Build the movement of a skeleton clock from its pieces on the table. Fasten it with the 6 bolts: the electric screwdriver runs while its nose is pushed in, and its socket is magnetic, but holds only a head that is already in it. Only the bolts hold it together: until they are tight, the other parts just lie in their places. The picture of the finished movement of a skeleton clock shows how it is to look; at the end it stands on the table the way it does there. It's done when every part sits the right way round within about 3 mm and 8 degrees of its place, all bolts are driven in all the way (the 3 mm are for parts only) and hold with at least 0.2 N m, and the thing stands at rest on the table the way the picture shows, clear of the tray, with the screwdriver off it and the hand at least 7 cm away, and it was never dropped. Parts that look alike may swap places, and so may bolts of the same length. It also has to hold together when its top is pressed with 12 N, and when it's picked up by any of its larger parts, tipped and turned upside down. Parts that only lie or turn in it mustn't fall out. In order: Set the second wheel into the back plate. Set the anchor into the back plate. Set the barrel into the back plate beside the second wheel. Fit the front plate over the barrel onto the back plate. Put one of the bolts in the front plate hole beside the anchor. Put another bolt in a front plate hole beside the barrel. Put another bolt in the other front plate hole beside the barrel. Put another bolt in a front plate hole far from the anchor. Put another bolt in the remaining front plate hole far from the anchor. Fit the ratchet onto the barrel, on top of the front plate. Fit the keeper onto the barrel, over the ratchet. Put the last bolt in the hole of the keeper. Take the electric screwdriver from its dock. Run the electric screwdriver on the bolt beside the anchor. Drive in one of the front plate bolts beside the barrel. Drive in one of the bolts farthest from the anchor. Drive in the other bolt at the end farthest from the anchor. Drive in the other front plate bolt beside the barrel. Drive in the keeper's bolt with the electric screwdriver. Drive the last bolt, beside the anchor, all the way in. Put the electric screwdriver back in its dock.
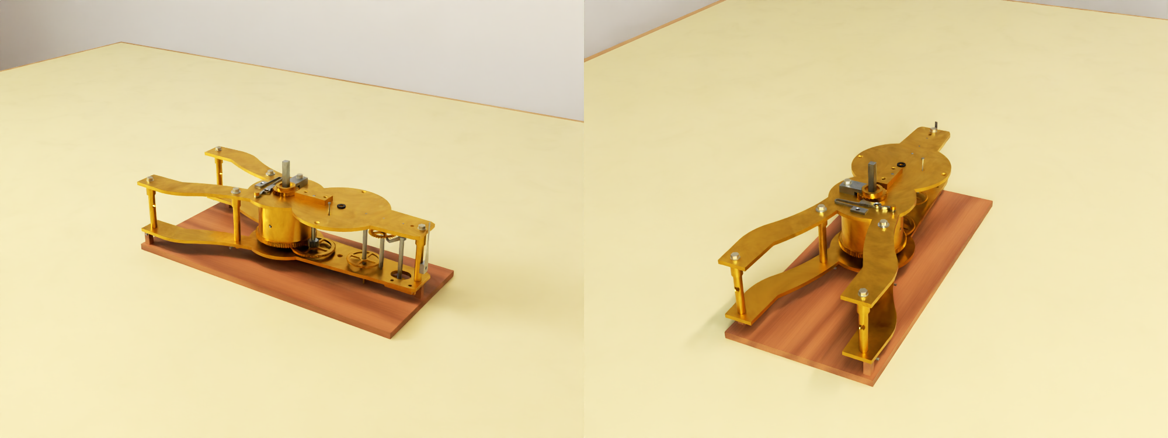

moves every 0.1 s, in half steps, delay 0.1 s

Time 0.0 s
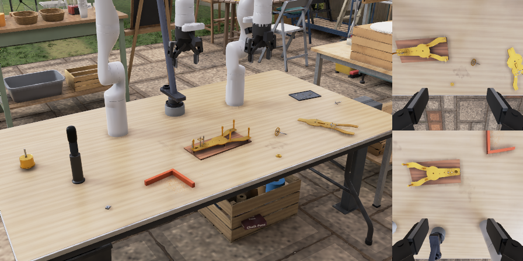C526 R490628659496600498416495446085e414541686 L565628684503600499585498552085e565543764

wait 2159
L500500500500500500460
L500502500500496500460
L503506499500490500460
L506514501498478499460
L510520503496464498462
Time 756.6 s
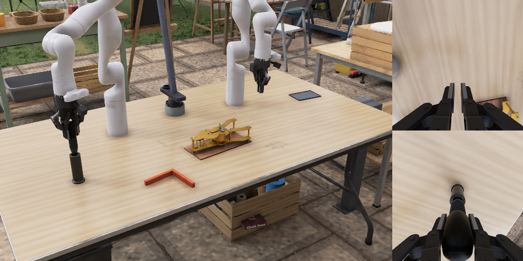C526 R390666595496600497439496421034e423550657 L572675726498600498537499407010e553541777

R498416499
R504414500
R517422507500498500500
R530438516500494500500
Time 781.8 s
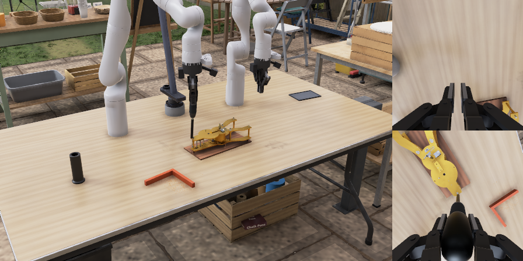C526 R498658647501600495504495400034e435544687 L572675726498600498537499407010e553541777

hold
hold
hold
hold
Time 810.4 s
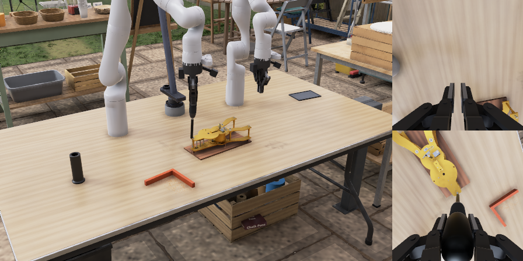C526 R498658647500600495504495400034e435545687 L572675726498600498537499407010e553541777

hold
hold
hold
hold
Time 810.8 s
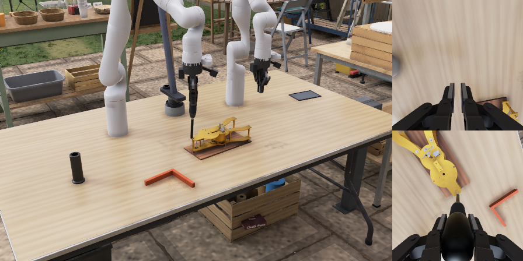C526 R498658647500600495504495400034e435545687 L572675726498600498537499407010e553541777

hold
hold
hold
hold
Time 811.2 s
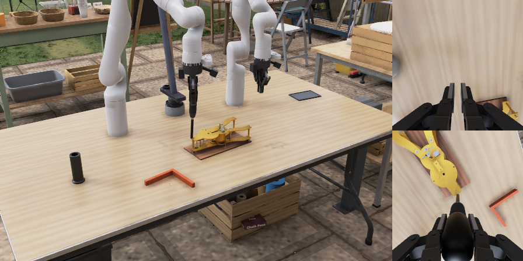C526 R498658647500600495504495400034e435545687 L572675726498600498537499407010e553541777

hold
hold
hold
hold
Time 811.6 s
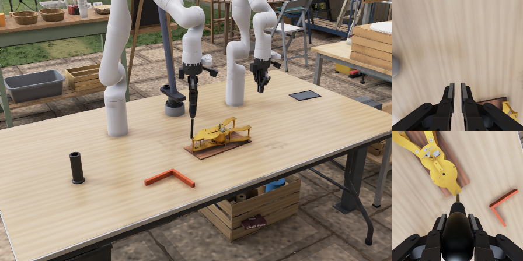C526 R498658647500600495504495400034e435545687 L572675726498600498537499407010e553541777

hold
hold
hold
hold
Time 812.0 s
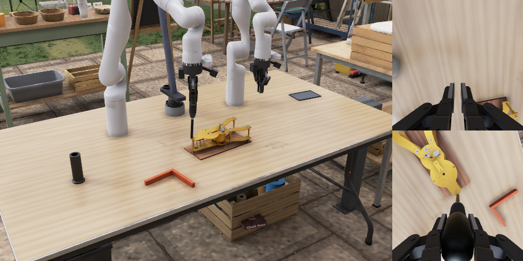C526 R498658647500600495504495400034e435545687 L572675726498600498537499407010e553541777

hold
hold
hold
hold
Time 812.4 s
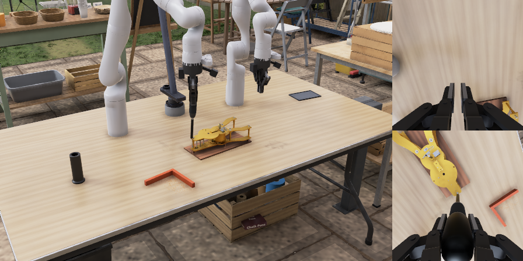C526 R498658647500600495504495400034e435545687 L572675726498600498537499407010e553541777

hold
hold
hold
hold
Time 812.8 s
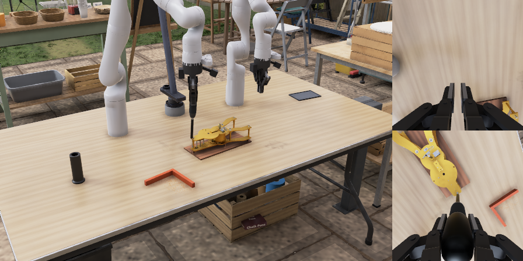C526 R498658647500600495504495400034e435545687 L572675726498600498537499407010e553541777

hold
hold
hold
hold
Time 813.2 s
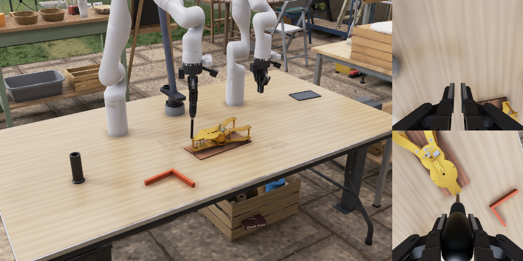C526 R498658647500600495504495400034e435545687 L572675726498600498537499407010e553541777

hold
hold
hold
hold
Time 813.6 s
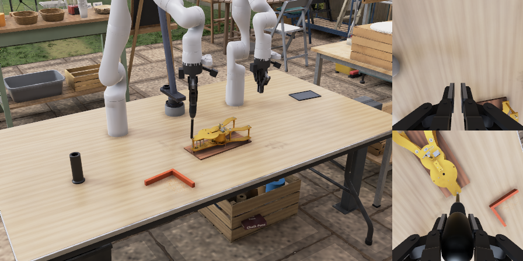C526 R498658647500600495504495400034e435545687 L572675726498600498537499407010e553541777

hold
hold
hold
hold
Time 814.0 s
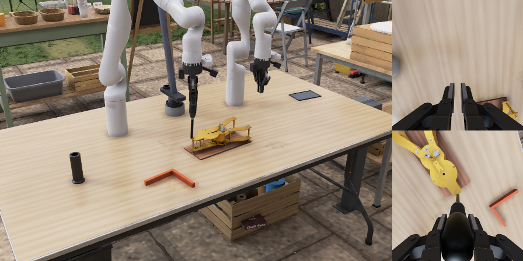C526 R498658647500600495504495400034e435545687 L572675726498600498537499407010e553541777

hold
hold
hold
hold
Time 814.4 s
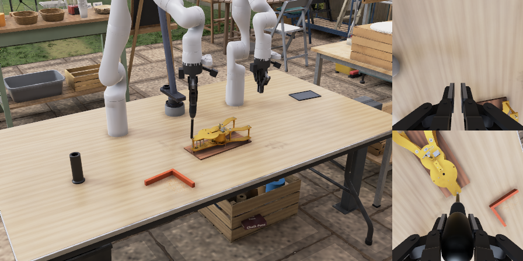C526 R498658647500600495504495400034e435545687 L572675726498600498537499407010e553541777

hold
hold
hold
hold
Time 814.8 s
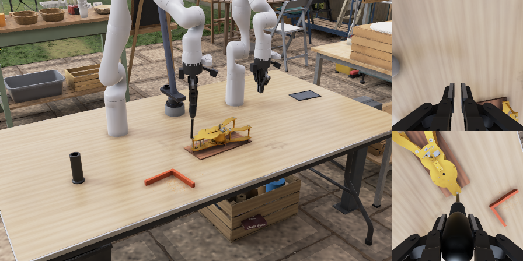C526 R498658647500600495504495400034e435545687 L572675726498600498537499407010e553541777

hold
hold
hold
hold
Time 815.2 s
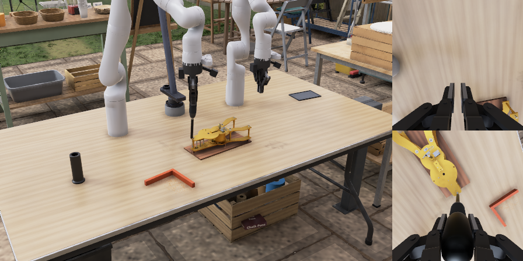C526 R498658647500600495504495400034e435545687 L572675726498600498537499407010e553541777

hold
hold
hold
hold
hold
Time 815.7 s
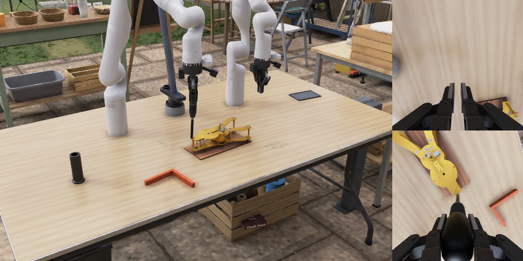C526 R498658647500600495504495400034e435545687 L572675726498600498537499407010e553541777

hold
hold
hold
hold
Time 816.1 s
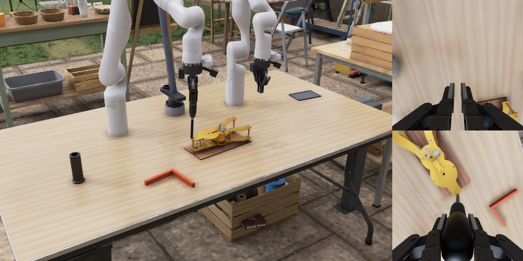C526 R498658647500600495504495400034e435545687 L572675726498600498537499407010e553541777

hold
hold
hold
hold
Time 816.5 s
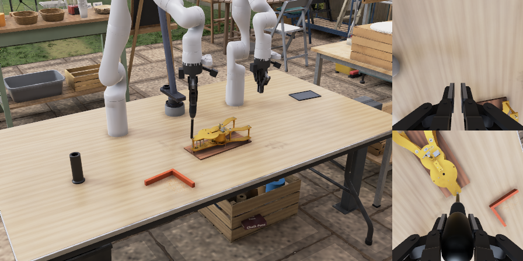C526 R498658647500600495504495400034e435545687 L572675726498600498537499407010e553541777

hold
hold
hold
hold
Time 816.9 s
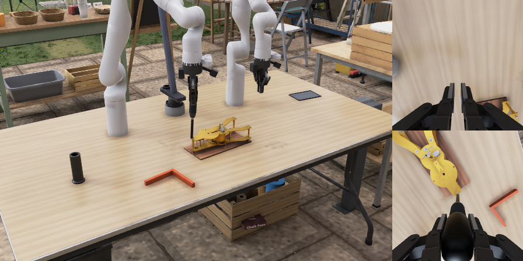C526 R498658647500600495504495400034e435545687 L572675726498600498537499407010e553541777

hold
hold
hold
hold
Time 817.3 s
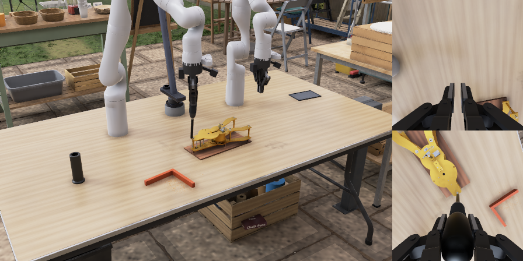C526 R498658647500600495504495400034e435545687 L572675726498600498537499407010e553541777

hold
hold
hold
hold
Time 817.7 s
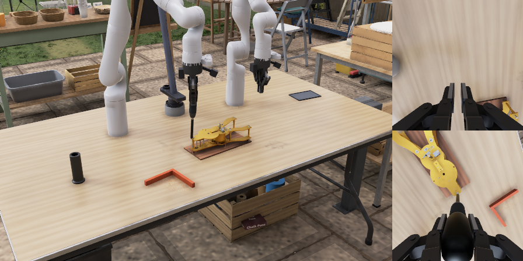C526 R498658647500600495504495400034e435545687 L572675726498600498537499407010e553541777

hold
hold
hold
hold
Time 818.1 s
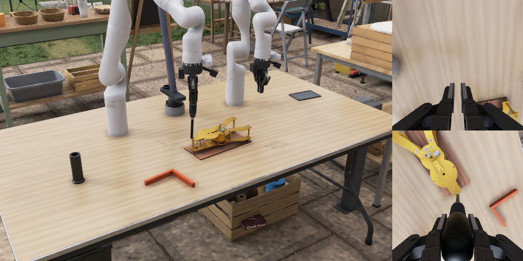C526 R498658647500600495504495400034e435545687 L572675726498600498537499407010e553541777

hold
hold
hold
hold
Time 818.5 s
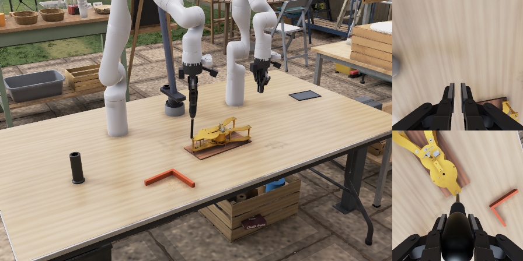C526 R498658647500600495504495400034e435545687 L572675726498600498537499407010e553541777

hold
hold
hold
hold
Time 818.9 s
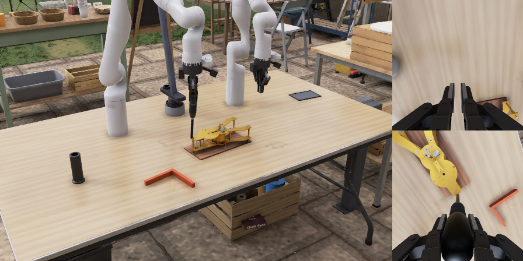C526 R498658647500600495504495400034e435545687 L572675726498600498537499407010e553541777

hold
hold
hold
hold
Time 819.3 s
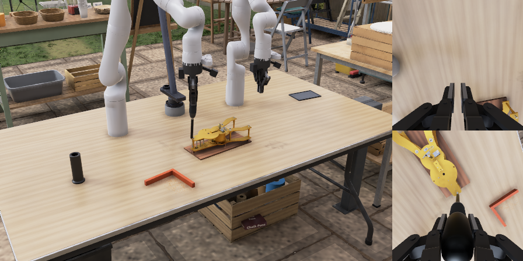C526 R498658647500600495504495400034e435545687 L572675726498600498537499407010e553541777

hold
hold
hold
hold
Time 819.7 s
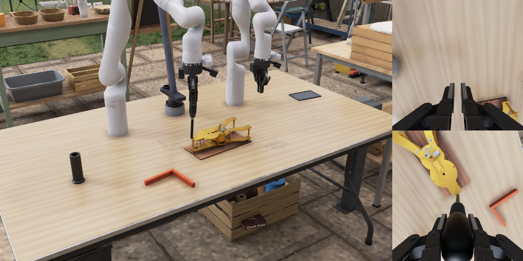C526 R498658647500600495504495400034e435545687 L572675726498600498537499407010e553541777

hold
hold
hold
hold
hold
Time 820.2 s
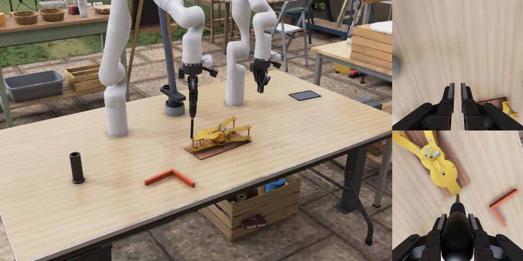C526 R498658647500600495504495400034e435545687 L572675726498600498537499407010e553541777

hold
hold
hold
hold
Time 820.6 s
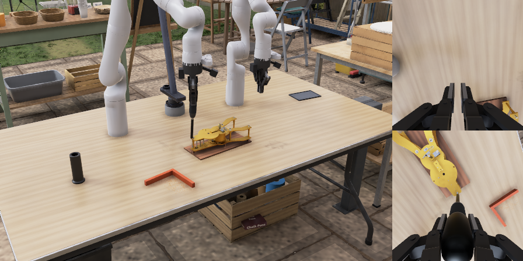C526 R498658647500600495504495400034e435545687 L572675726498600498537499407010e553541777

hold
hold
hold
hold
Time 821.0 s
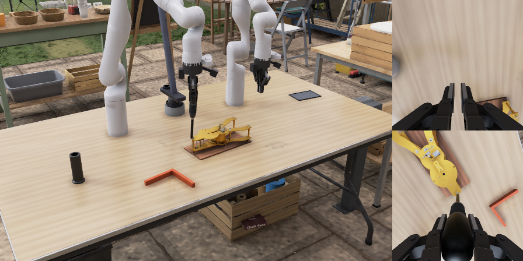C526 R498658647500600495504495400034e435545687 L572675726498600498537499407010e553541777

hold
hold
hold
hold
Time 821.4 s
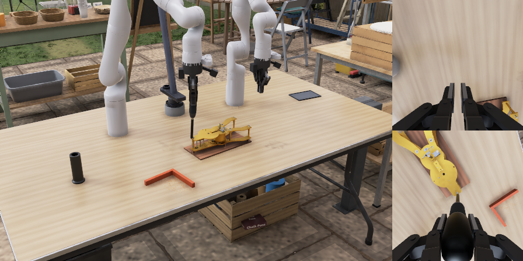C526 R498658647500600495504495400034e435545687 L572675726498600498537499407010e553541777

hold
hold
hold
hold
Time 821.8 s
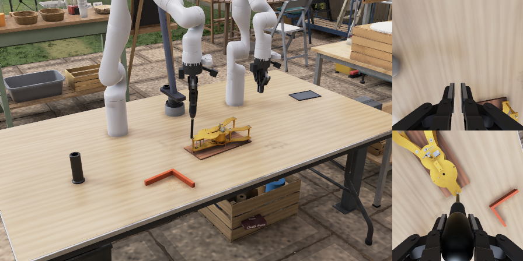C526 R498658647500600495504495400034e435545687 L572675726498600498537499407010e553541777

hold
hold
hold
hold
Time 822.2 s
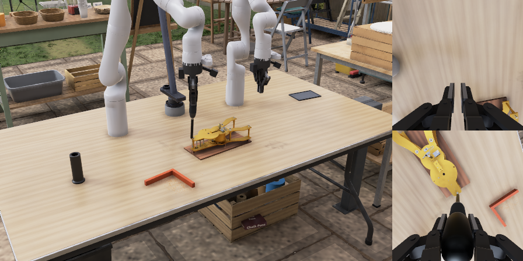C526 R498658647500600495504495400034e435545687 L572675726498600498537499407010e553541777

hold
hold
hold
hold
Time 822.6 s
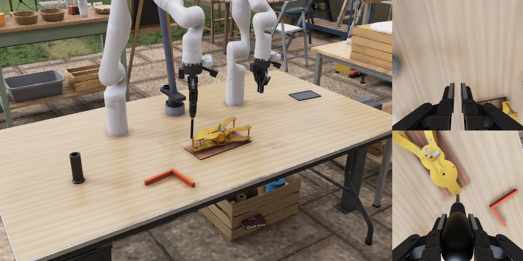C526 R498658647500600495504495400034e435545687 L572675726498600498537499407010e553541777

hold
hold
hold
hold
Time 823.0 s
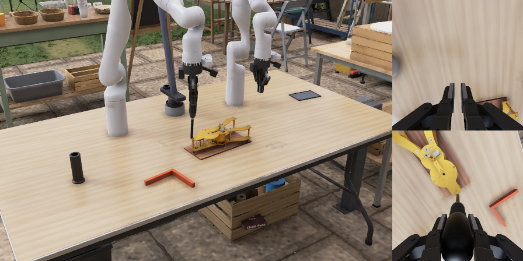C526 R498658647500600495504495400034e435545687 L572675726498600498537499407010e553541777

hold
hold
hold
R496510503
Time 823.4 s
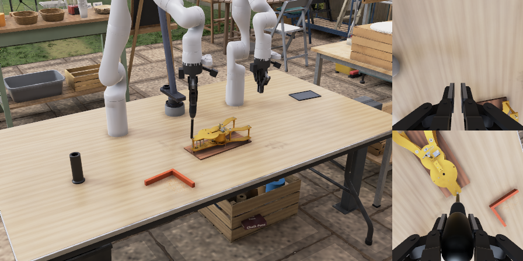C526 R498658647500600495504495400034e435545687 L572675726498600498537499407010e553541777

R496502503
R496494503
R498482504
R498470504
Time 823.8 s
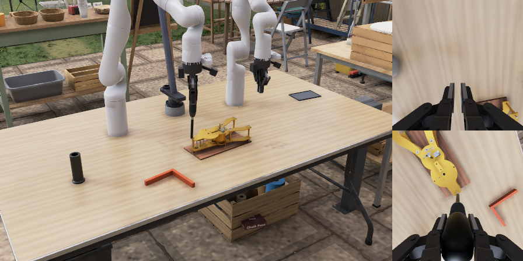C526 R498657647501600495504495400034e434544687 L572675726498600498537499407010e553541777

R498458504503500499500
R499460502502500496500
R500470500503500495500
R498482499502500496500
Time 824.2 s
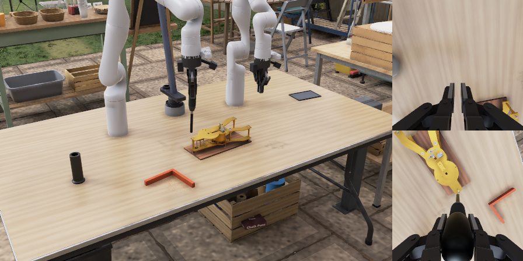C526 R497650647501600496504496400034e431544688 L572675726498600498537499407010e553541777

hold
hold
hold
hold
hold
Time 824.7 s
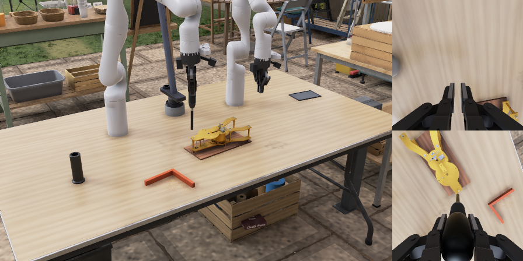C526 R497648647503600497504497400034e430543688 L572675726498600498537499407010e553541777

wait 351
L497500496500502500503
L489500490500508500500
L480502478499520502500
L471504465498534504500
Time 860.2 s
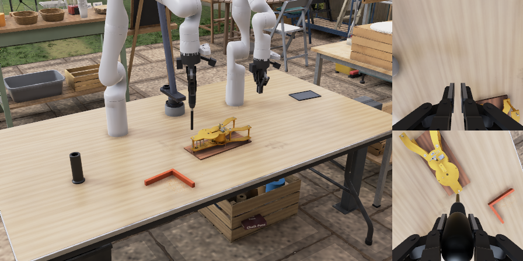C526 R497648647503600497504497400034e430543688 L570675725498600498533499405010e553541777

L460506452499546506500
L448508444501554507500
L444510439501560507500
L443512441501562507500
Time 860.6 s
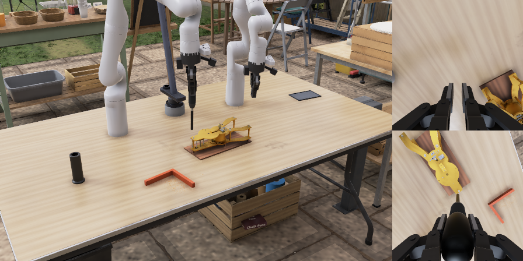C526 R497648647503600497504497400034e430543688 L561677715493600499498499400013e554542769

L442512443500560509500
R500498500 L439510443500560509500
L439512443503558508500
L444516444503554506500
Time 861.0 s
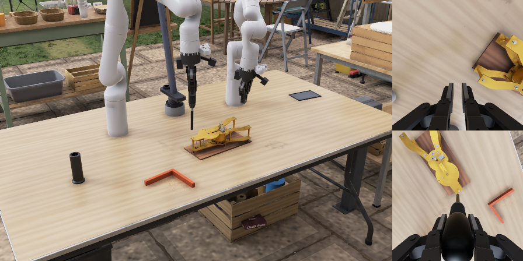C526 R497648647503600497504497400034e430543688 L547679702488599506449499414013e556546751

L454520449502546505500
L468522463501534503500
L483522477501520503500
L492518489
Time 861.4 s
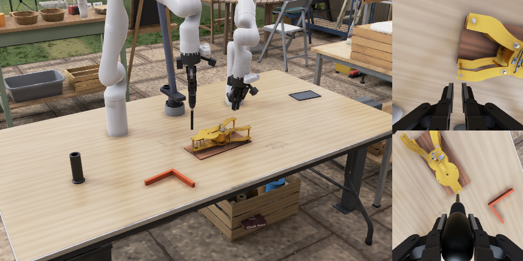C526 R497648647503600497504497400034e430543689 L540683694488599511429499429013e556550741

L500512496
hold
L502502501500500500500
hold
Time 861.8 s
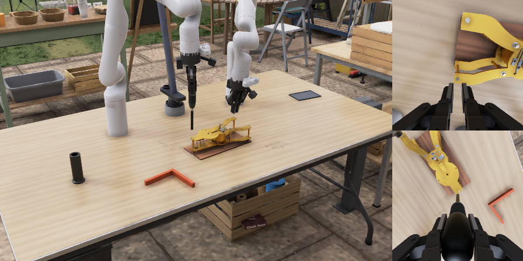C526 R497648647503600497504497400034e430543688 L540685693487599511428498431013e556551737

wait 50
L500502500
L500508500
L498514499
L497518501500502500500
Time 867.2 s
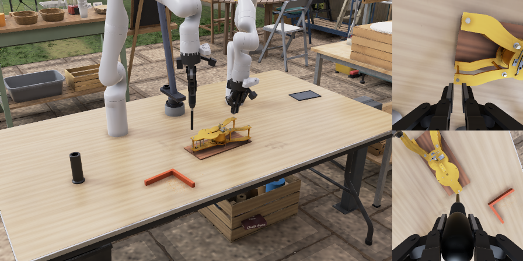C526 R497648647503600497504497400034e430543688 L540686693487599511428498431013e556551737

L497520501
L497518501
L500514500
L500512500
